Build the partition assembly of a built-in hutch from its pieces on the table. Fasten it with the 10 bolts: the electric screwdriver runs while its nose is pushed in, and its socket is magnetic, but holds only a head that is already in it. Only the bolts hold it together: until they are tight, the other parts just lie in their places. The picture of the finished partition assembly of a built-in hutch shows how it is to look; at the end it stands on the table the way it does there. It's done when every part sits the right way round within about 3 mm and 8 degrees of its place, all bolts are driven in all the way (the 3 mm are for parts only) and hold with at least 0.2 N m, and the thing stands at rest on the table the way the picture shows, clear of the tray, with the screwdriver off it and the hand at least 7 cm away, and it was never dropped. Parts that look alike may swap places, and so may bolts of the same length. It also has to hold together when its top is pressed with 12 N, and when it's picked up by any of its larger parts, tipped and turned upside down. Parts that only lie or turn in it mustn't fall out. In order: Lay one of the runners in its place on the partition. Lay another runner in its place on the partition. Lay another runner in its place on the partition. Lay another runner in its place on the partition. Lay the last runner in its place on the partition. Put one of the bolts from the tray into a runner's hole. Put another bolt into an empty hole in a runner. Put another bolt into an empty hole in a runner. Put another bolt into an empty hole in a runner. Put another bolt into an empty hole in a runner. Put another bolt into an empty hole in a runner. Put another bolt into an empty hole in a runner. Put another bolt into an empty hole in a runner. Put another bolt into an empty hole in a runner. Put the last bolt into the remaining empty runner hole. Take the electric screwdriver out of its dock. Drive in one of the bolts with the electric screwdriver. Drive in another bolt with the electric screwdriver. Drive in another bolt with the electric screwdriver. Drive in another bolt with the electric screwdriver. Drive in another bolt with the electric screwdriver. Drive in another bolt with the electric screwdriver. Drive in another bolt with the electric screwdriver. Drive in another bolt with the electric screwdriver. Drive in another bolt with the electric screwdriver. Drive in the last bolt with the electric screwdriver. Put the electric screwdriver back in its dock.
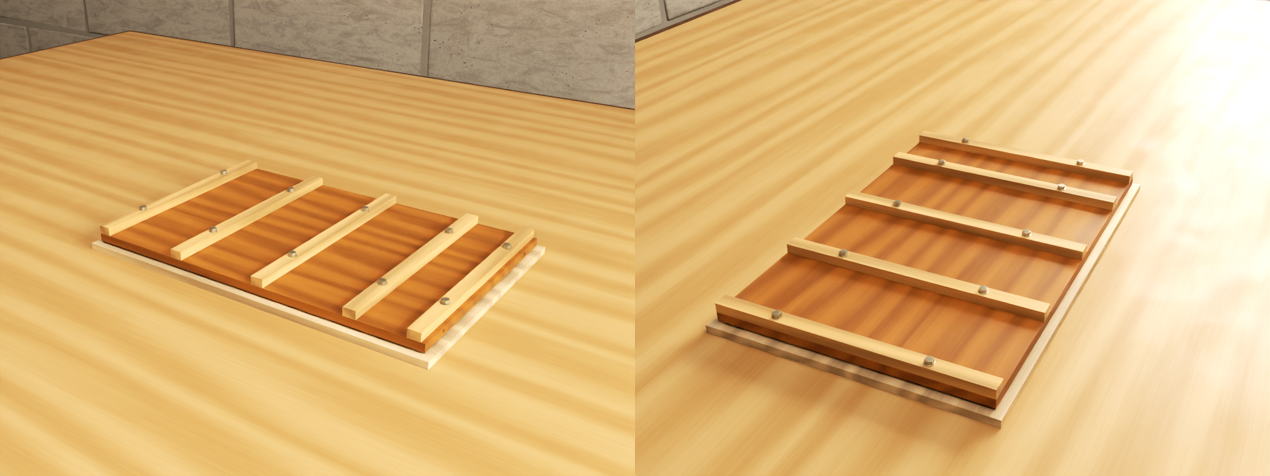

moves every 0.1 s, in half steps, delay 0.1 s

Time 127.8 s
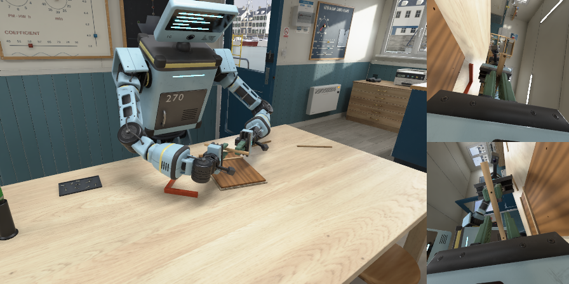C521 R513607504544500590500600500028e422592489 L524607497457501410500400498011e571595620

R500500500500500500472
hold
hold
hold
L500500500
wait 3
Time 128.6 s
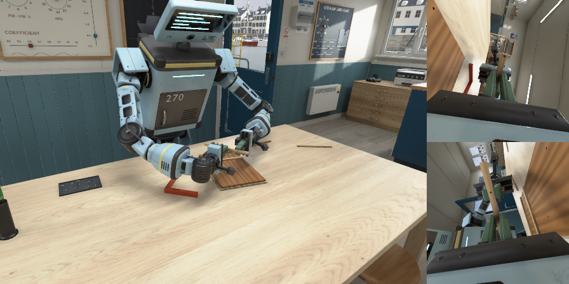C521 R513607504544500590500600500010e421592489 L524607497457501410500400498011e571595620

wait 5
L500500500500500500519
hold
hold
hold
hold
L499500497
L496500491
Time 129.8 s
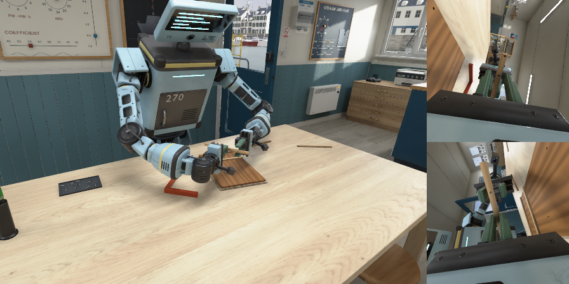C521 R513607504544500590500600500010e421592489 L524607497457501410500400498030e571595620

L491500479
L482500465
L478500456
L476500451
L482498461
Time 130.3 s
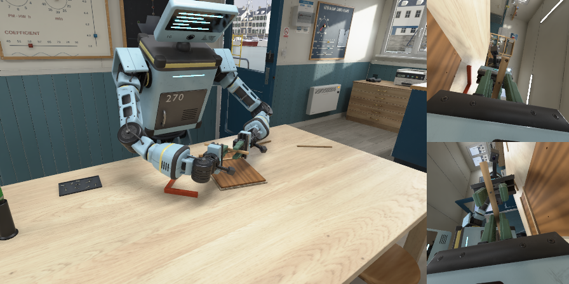C521 R513607504544500590500600500010e421592489 L520607490457501410500400499030e569596613

L489500478
L496500491
hold
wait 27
L501500503
L505498512
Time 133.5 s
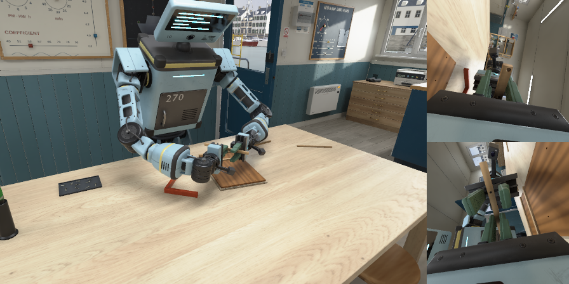C521 R513607504544500590500600500010e421592489 L518607485457501410500400499030e567597607

L513498527
L519500540
L524500552
L527498555500500500510
R498500495 L528498554
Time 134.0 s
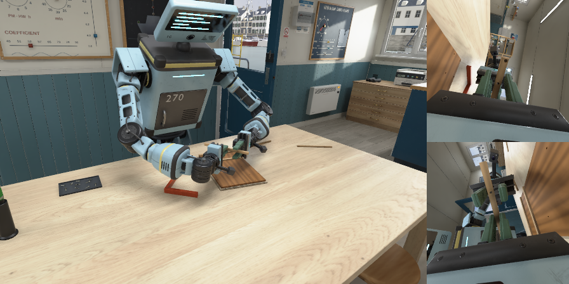C521 R513607504544500590500600500010e421592489 L522607493457502410500400498030e570596615

R497502489 L526502548
R493502483499500502500 L525502538502500501500
R493504480496498503500 L530504532507500499500
R494506478488494505500 L547510535515502497500
R501510482482490508500 L564514541523502494500
